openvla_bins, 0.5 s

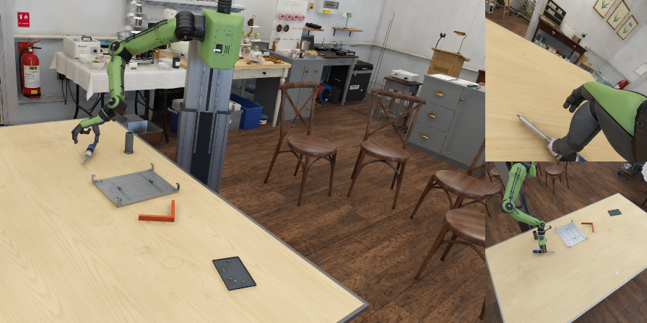R -707 -88 1941, -28 89 35, -93 -16 -34, 63, tips 15 9 124, 23 87 125, 6 87 125, -10 40 66. Base. Camera 1657, 15 -90 -40

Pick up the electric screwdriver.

126 130 167 126 148 129 152 128 128 128 129 124 128 128 123 128 128 128 129 128 128 128
